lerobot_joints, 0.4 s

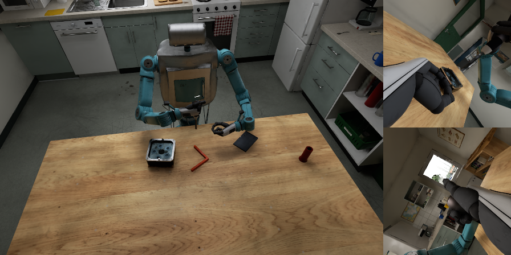R joints 51 15 -29 97 120 -61 47, 436 31 1143, -70 65 28, 66 75 -7, 0, tips 66 95 79, 21 31 69, 5 31 59. L joints 27 26 -14 92 110 -74 16, 448 93 923, -54 -84 -5, -84 53 8, 0, tips 18 -41 106, 19 -53 107, 7 -45 63. Torso joints 250. Base. Camera 1310 -114 1902, -66 7 -75, 13 99 -3
{"right_j1.pos": 51.5, "right_j2.pos": 15.3, "right_j3.pos": -29.5, "right_j4.pos": 97.0, "right_j5.pos": 119.9, "right_j6.pos": -61.1, "right_j7.pos": 47.0, "right_grip.pos": 0, "right_thumb_x.pos": 66.3, "right_thumb_y.pos": 95.3, "right_thumb_z.pos": 79.0, "right_index_x.pos": 21.2, "right_index_y.pos": 30.8, "right_index_z.pos": 68.8, "right_middle_x.pos": 4.8, "right_middle_y.pos": 31.5, "right_middle_z.pos": 59.5, "left_j1.pos": 27.2, "left_j2.pos": 25.6, "left_j3.pos": -13.8, "left_j4.pos": 91.6, "left_j5.pos": 109.7, "left_j6.pos": -73.7, "left_j7.pos": 16.4, "left_grip.pos": 0, "left_thumb_x.pos": 17.6, "left_thumb_y.pos": -41.2, "left_thumb_z.pos": 105.6, "left_index_x.pos": 19.2, "left_index_y.pos": -53.4, "left_index_z.pos": 107.4, "left_middle_x.pos": 6.9, "left_middle_y.pos": -44.9, "left_middle_z.pos": 63.2, "t1.pos": 250.3, "forward.pos": 0.0, "left.pos": 0.0, "turn_left.pos": 0.0}

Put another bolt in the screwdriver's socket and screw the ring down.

{"right_j1.pos": 59.9, "right_j2.pos": 7.3, "right_j3.pos": -38.6, "right_j4.pos": 91.8, "right_j5.pos": 118.1, "right_j6.pos": -54.5, "right_j7.pos": 49.0, "right_grip.pos": 0, "right_thumb_x.pos": 63.8, "right_thumb_y.pos": 95.9, "right_thumb_z.pos": 79.5, "right_index_x.pos": 21.7, "right_index_y.pos": 32.2, "right_index_z.pos": 64.4, "right_middle_x.pos": 5.6, "right_middle_y.pos": 34.7, "right_middle_z.pos": 57.3, "left_j1.pos": 30.1, "left_j2.pos": 16.5, "left_j3.pos": -12.6, "left_j4.pos": 72.3, "left_j5.pos": 119.0, "left_j6.pos": -81.3, "left_j7.pos": 3.7, "left_grip.pos": 0, "left_thumb_x.pos": 20.4, "left_thumb_y.pos": -56.2, "left_thumb_z.pos": 95.7, "left_index_x.pos": 22.5, "left_index_y.pos": -38.4, "left_index_z.pos": 95.5, "left_middle_x.pos": 6.9, "left_middle_y.pos": -45.1, "left_middle_z.pos": 63.9, "t1.pos": 251.7, "forward.pos": 0.2, "left.pos": -0.1, "turn_left.pos": 0.0}
